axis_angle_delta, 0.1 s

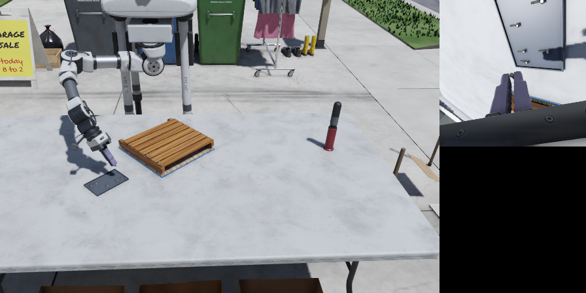R 757 -124 839, 26 51 -82, -64 -54 -54, 6. Base. Camera 2018 202 1727, -84 6 -54, 6 100 2

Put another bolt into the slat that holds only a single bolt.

position: -1.9 1.4 0.1; rotation: -0.16 -0.43 0.89 20.8; gripper: 0.0
base: 0.0 0.0 0.0
